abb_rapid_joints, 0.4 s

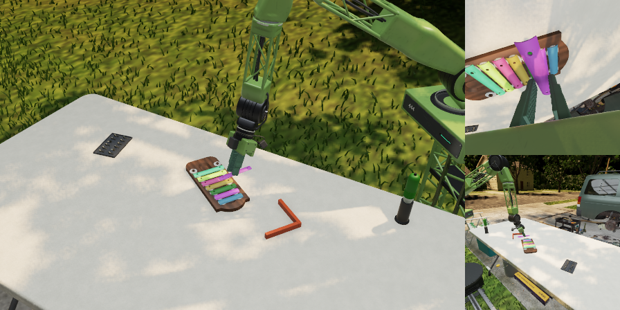R joints 11 57 117 119 23 36, 835 -63 86, 36 28 -89, -30 94 17, 22. Torso joints 791. Base. Camera 1157 1207 1123, -20 -78 -59, -97 24 1
MoveAbsJ [10.8,56.5,116.8,119.2,23.2,35.6], vmax, fine, tool0;
g_MoveTo 22.4;
Set_torso [790.9];
Set_base [0.0,0.0,0.0];

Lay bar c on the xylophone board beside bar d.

MoveAbsJ [10.8,56.5,116.9,119.3,23.1,35.6], vmax, fine, tool0;
g_MoveTo 16.5;
Set_base [68.0,-66.1,-3.2];
